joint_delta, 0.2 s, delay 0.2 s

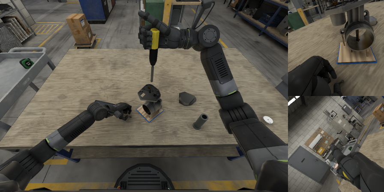R joints 55 21 -27 94 110 -62 49, 450 16 1239, -57 82 -1, 82 57 -1, 0, tips 66 95 80, 22 47 75, 5 45 75, -12 45 75, -29 48 75. L joints 23 37 -46 100 48 -44 22, 436 95 771, -10 -36 -93, -91 40 -6, 3, tips 18 -33 106, 18 -60 108, 7 -43 74, -10 -40 66, -21 -39 60. Torso joints 325. Base. Head 0 50. Camera 79 1 1411, 63 0 -78, 0 -100 0

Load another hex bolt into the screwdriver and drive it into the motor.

R502501499500499499500500t499500501i500501497m500500495r500500497l500500499 L491487495490483511501499t499499500i500500500m500500500r500500500l500500500 B500500500
